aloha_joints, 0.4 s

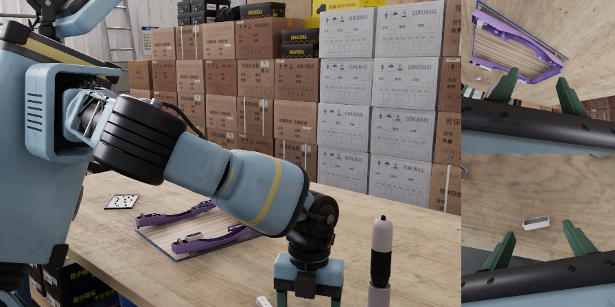R joints 106 109 -112 99 87 -61 -38, 233 -650 55, 1 0 -100, 47 -88 0, 76. L joints 94 53 -78 115 88 -57 -17, 474 130 179, 15 -57 -81, 97 26 -1, 61. Torso joints 437. Base. Camera -327 -1058 514, 67 71 -22, 72 -69 -2
[1.641, 0.931, -1.364, 2.013, 1.542, -0.991, -0.299, 0.56, 1.855, 1.904, -1.953, 1.736, 1.525, -1.072, -0.655, 0.69, 0.437, 0.000, 0.000, 0.000]

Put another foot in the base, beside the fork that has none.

[1.641, 0.932, -1.364, 2.014, 1.540, -0.991, -0.298, 0.56, 1.832, 1.862, -2.020, 1.704, 1.531, -0.982, -0.631, 0.62, 0.437, 0.000, 0.000, 0.000]
